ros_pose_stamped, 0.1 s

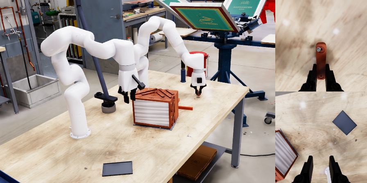R 450 -300 320, 0 0 -100, -18 -98 0, 34. L 440 512 42, 3 -4 -100, 82 57 0, 16. Camera 1299 -1315 907, -57 73 -39, 80 59 -7
right_pose: {position: {x: 0.4499, y: -0.2997, z: 0.3205}, orientation: {x: 0.996, y: -0.089, z: -0.002, w: 0.001}}
right_gripper: {position: 0.0340}
left_pose: {position: {x: 0.4401, y: 0.5119, z: 0.0417}, orientation: {x: 0.461, y: 0.887, z: -0.011, w: 0.022}}
left_gripper: {position: 0.0162}

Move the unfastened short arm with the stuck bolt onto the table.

right_pose: {position: {x: 0.4499, y: -0.2999, z: 0.3205}, orientation: {x: 0.996, y: -0.089, z: -0.002, w: 0.001}}
left_pose: {position: {x: 0.4399, y: 0.5110, z: 0.0400}, orientation: {x: 0.462, y: 0.886, z: -0.010, w: 0.023}}
left_gripper: {position: 0.0000}
